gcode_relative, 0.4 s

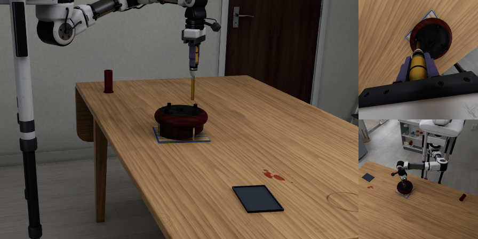R 702 -183 1021, 1 0 -100, -62 -78 0, 29. Base. Camera 74 -1849 1347, 31 90 -29, 95 -32 3

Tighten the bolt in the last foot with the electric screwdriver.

G91 G1 X1.9 Y6.5 Z0.1 A0.0 B0.0 C0.0 S16.6
